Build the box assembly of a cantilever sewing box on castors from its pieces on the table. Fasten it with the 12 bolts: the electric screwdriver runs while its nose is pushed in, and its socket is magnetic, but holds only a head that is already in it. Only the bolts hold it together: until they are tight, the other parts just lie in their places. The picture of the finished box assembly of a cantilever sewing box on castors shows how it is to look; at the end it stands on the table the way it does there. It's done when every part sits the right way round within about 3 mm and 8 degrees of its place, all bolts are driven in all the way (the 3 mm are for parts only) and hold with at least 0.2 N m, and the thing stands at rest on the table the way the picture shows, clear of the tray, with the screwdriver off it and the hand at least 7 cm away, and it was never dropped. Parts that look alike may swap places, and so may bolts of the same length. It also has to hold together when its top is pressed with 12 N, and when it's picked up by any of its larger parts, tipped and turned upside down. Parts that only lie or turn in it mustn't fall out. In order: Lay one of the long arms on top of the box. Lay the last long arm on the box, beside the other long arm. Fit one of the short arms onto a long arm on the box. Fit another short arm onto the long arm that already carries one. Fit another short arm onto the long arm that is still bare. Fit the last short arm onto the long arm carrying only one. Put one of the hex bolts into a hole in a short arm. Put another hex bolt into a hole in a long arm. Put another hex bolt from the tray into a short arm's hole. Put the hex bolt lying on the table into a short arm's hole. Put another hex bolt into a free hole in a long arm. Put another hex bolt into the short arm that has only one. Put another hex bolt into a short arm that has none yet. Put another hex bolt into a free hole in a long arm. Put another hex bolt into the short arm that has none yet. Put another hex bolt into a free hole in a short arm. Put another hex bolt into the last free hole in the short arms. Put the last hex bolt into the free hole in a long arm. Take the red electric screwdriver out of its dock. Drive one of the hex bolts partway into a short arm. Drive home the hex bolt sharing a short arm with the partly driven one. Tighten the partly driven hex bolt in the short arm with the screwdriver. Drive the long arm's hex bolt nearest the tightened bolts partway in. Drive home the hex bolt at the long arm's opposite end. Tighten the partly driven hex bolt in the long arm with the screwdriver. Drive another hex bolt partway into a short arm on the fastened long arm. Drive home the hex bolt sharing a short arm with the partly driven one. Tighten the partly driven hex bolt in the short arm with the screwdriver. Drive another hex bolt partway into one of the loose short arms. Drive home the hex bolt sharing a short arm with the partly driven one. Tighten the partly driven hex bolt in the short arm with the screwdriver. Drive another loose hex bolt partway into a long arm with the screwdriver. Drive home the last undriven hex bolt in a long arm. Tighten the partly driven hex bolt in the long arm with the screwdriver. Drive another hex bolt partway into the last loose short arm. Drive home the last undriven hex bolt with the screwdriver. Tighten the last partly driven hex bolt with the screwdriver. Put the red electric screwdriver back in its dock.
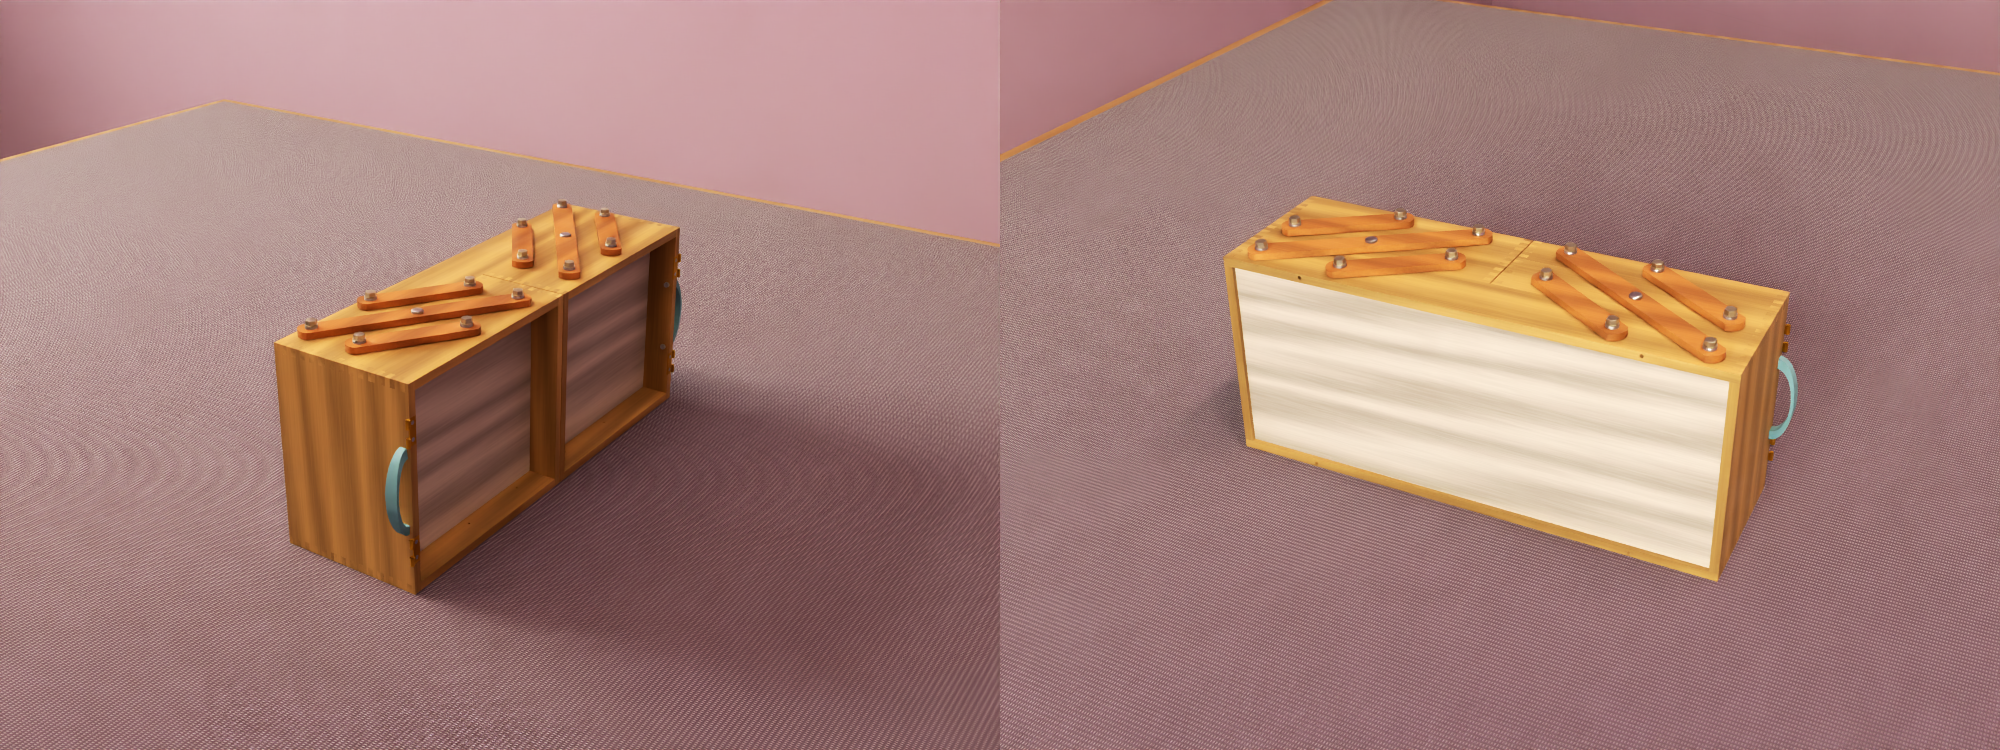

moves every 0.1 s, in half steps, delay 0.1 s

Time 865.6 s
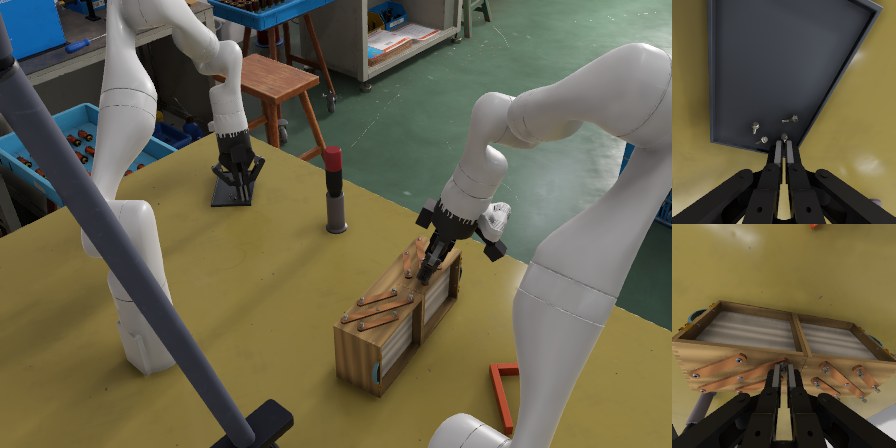C537 R530697483468595507462494408006e575582412 L434729595507596474595502532003e409601559

hold
hold
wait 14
R500500500500500497500
hold
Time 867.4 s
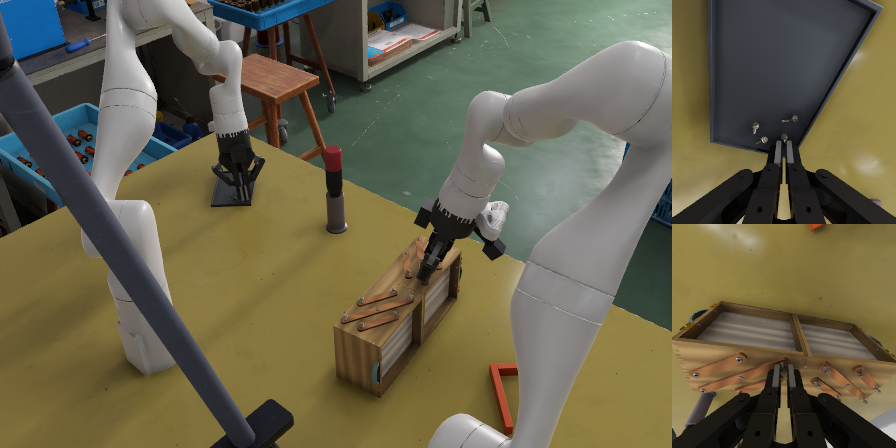C537 R530697483470595507462495408006e574581413 L434729595507596474595502532003e409601559

R500498500
hold
hold
hold
hold
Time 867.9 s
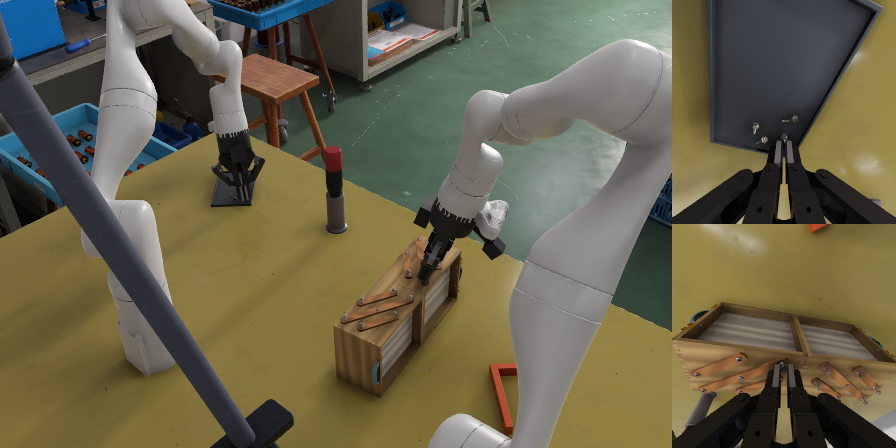C537 R530696483471595507462495408006e573581413 L434729595507596474595502532003e409601559

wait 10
R500500500500500500508
hold
hold
hold
hold
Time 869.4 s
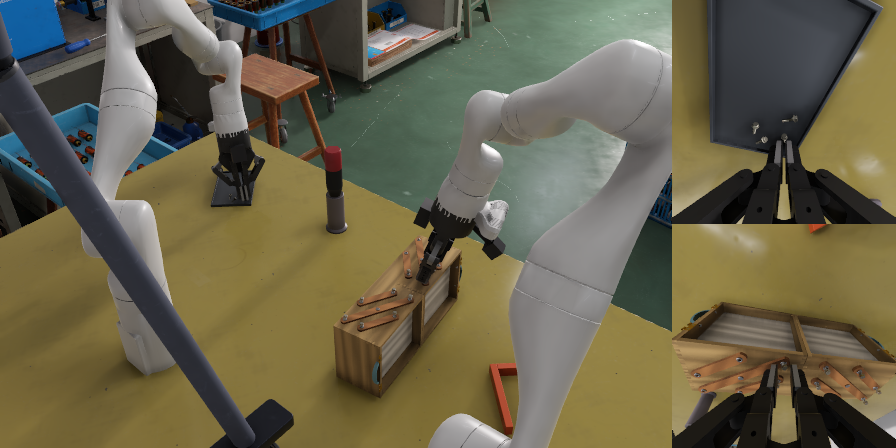C537 R530696483471595507462495408014e573581413 L434729595507596474595502532003e409601559

hold
hold
hold
hold
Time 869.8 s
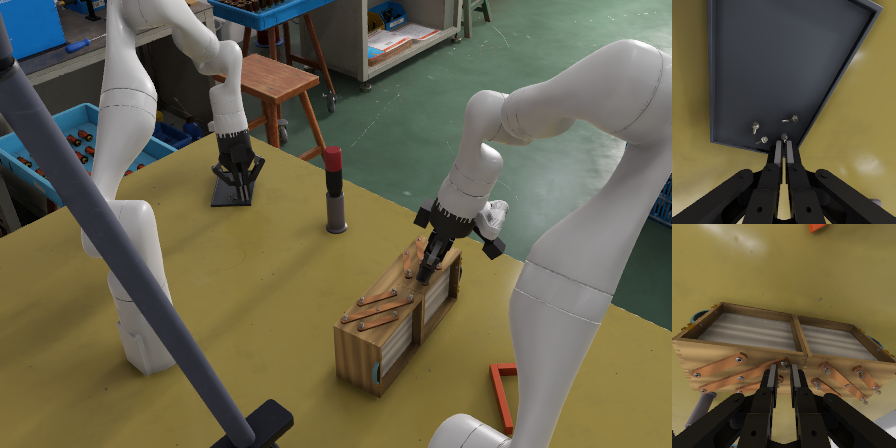C537 R530696483471595507462495408014e573581413 L434729595507596474595502532003e409601559

hold
hold
hold
hold
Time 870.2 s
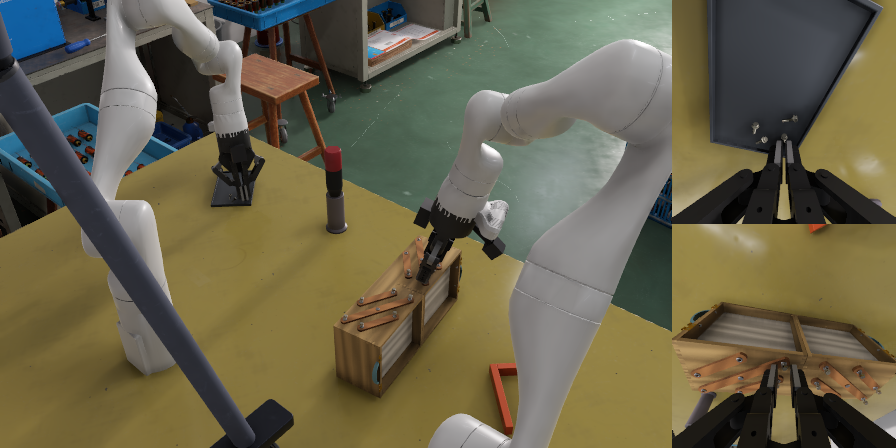C537 R530696483471595507462495408014e573581413 L434729595507596474595502532003e409601559

hold
hold
hold
hold
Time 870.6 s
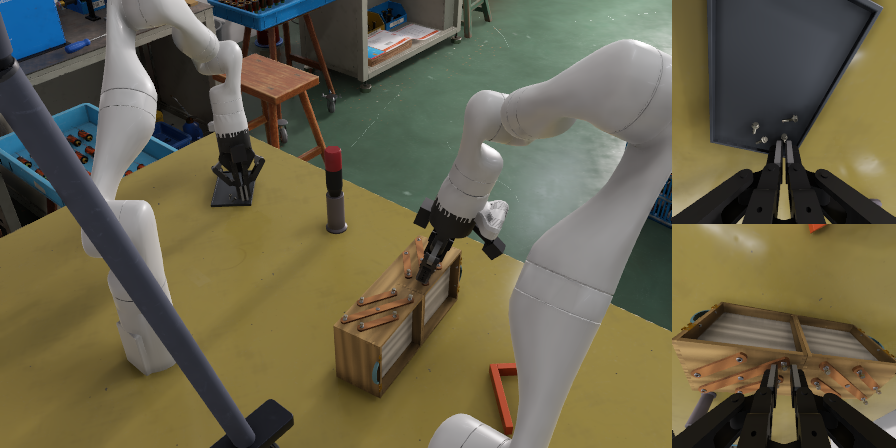C537 R530696483471595507462495408014e573581413 L434729595507596474595502532003e409601559

hold
hold
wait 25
L500498500
R500496500 L501492498
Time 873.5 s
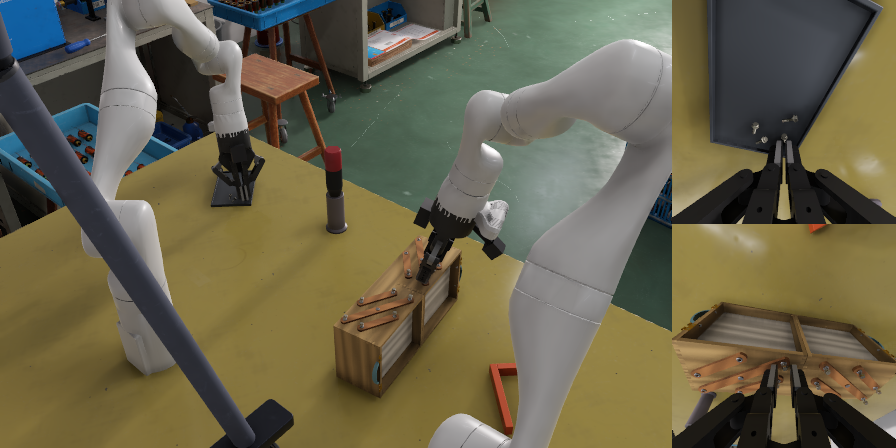C537 R530696483471595507462495408014e573581413 L434729595507596474595502532003e409601559

R499488502 L501482498500498500500
R498478503501504498500 L502468497499496502500
R494470505501510498500 L506458492496490502500
R484466508501516498500 L512452484493482502500
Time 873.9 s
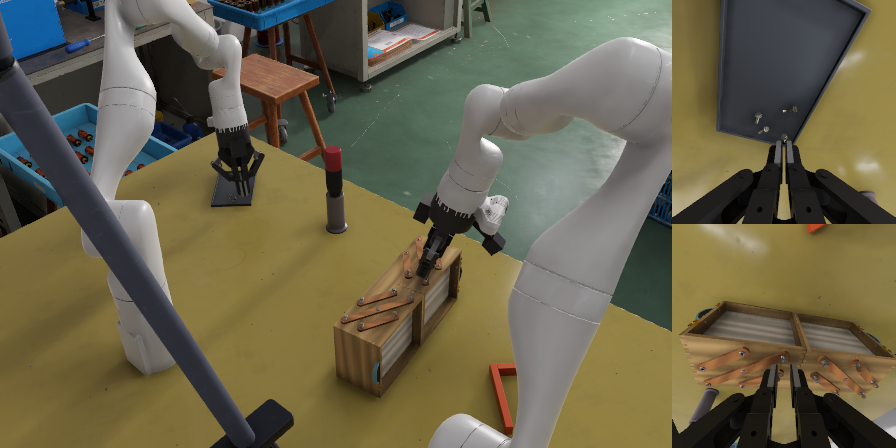C537 R530693484471596508460495409014e572580412 L434725595507596473594502534003e409599558

R477464513501524498500 L518452476491474506500
R469466517501530498500 L520458470488468506500
R467466520502536497506 L523460470488466506500
R464466520504538498500 L519462469487464507500
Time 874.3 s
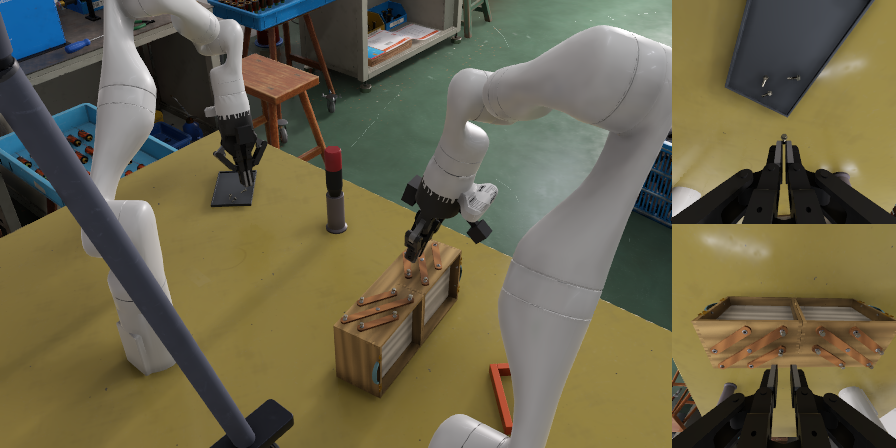C537 R525686487474596514444497418014e565575408 L438715589510594469585508552003e411594553

R464466520504538498500 L523458470487466507500
R464468520504538498500 L523458470486466509500
R463470522506536499500 L523456473486466509500
R467474520506532499500 L523458473486466509500
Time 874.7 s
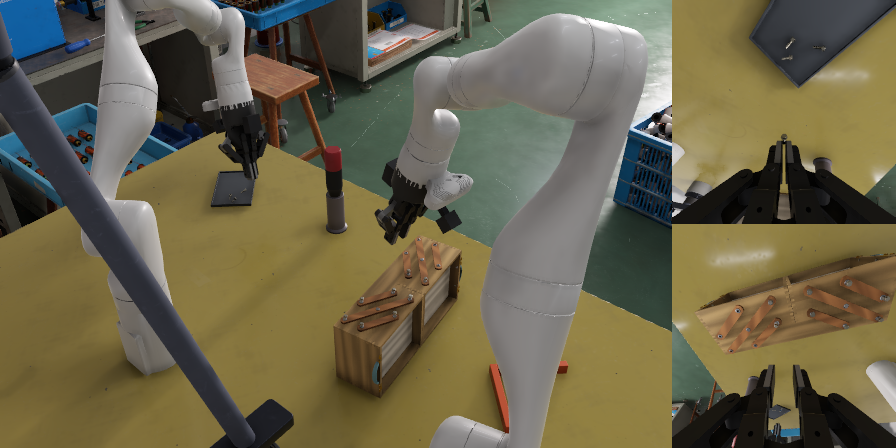C537 R517679491481596522423499436020e554569405 L443706583513592463568519570003e414590549

R472482517504528501500 L523460473486466509500
R477494517504522501500 L523460470484466511500e521486483
R483506515503514500500 L521460469484466511500
R489514512501508498500 L526458469484468511500
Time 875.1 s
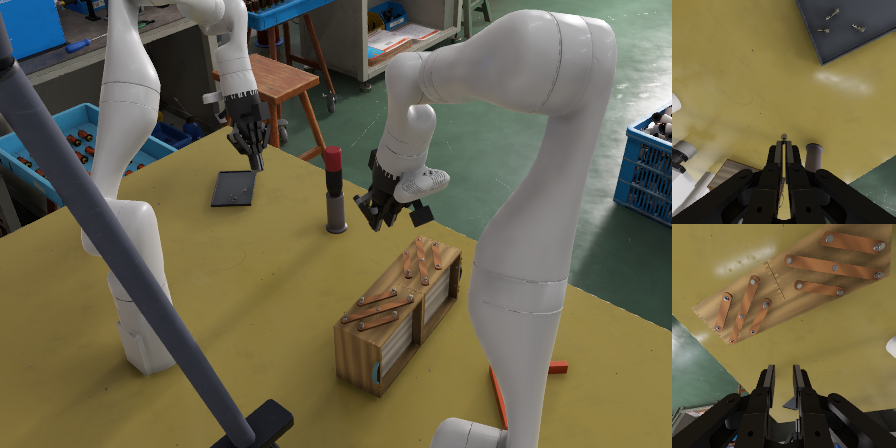C537 R512677494485595528412500452020e546567404 L447698577516589457547531582003e417586546

R495512506 L525458471484468511500
R500508503500500500500 L525460471483468512500
L522460471483468512500
L523464470483468512500
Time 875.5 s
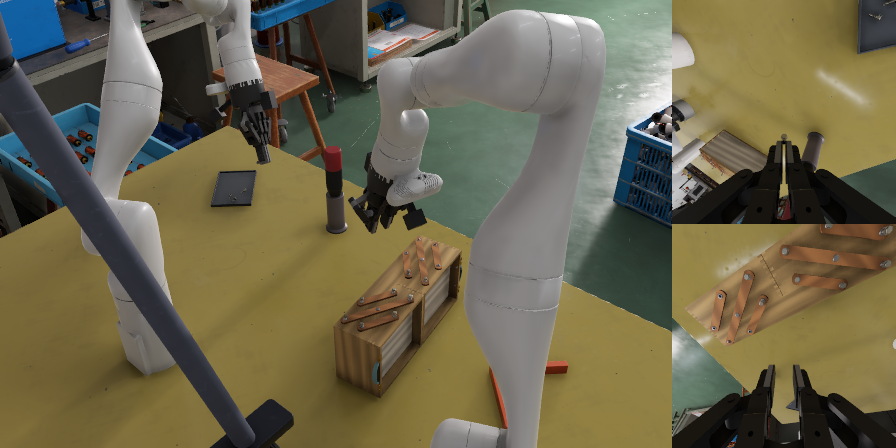C537 R511679496486595529411501454020e544568406 L453689570520585452524544587003e420583542

L524468468483468512500
L528476463482470514500
L529486459482470514500
L533494457482470514500
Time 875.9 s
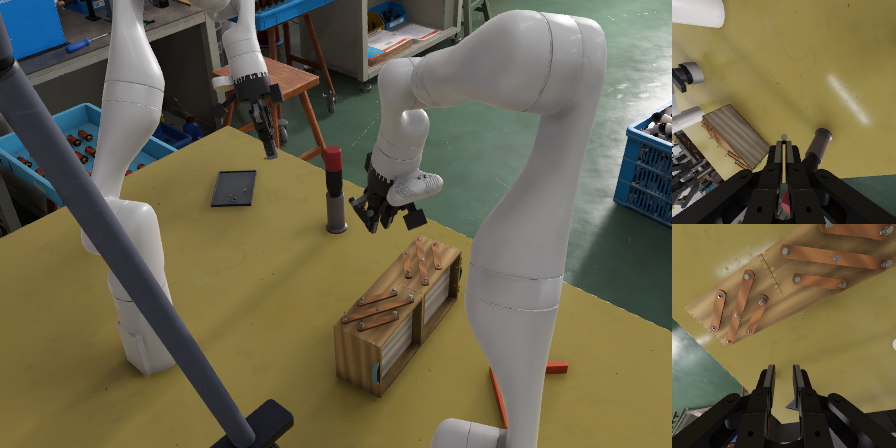C537 R511679496486595529411501454020e545568406 L458683563524581446499556583003e423581538

L533496457482470517500
L536498457482472517500
L532500459483472515500
L533500457482472514500
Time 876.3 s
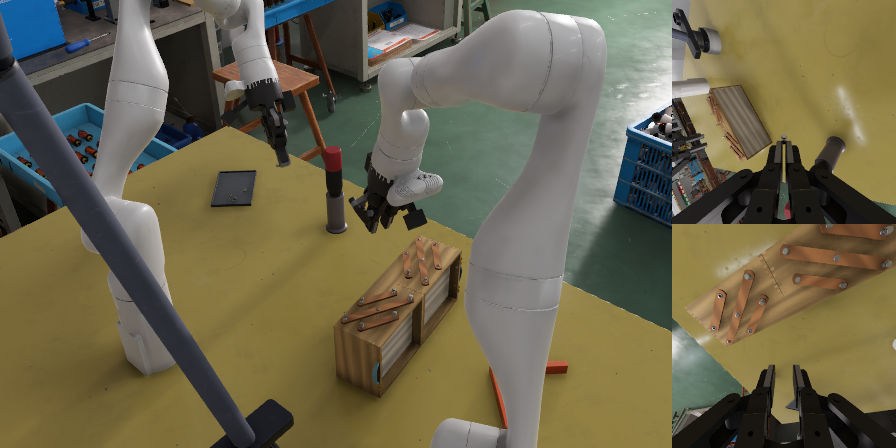C537 R511679496486595529411501454020e545568406 L465682554527577442475564573003e426580536

L534500455481472515500
L534500455481472518500
L534500455481472518500
L534498455481474518500
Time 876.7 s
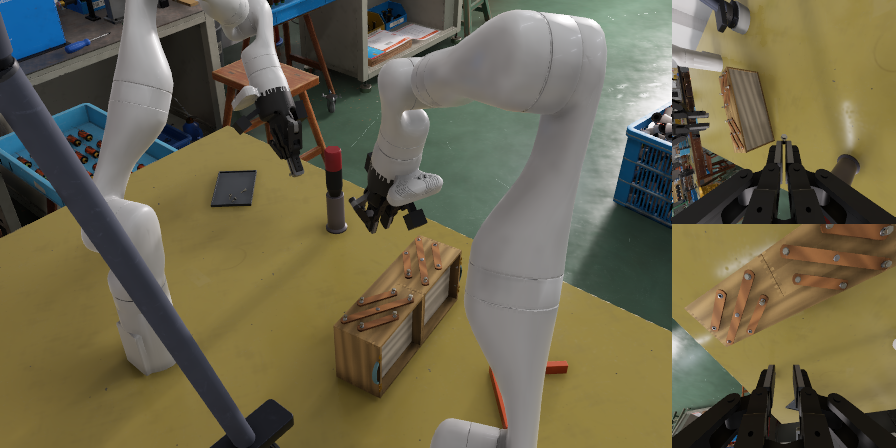C537 R511679496486595529411501454020e545568406 L473682545530572437453568556003e430579533

L533496457481474518500
L534496458481474518500
L533498457480474520500
L534498455480474520500e527500488
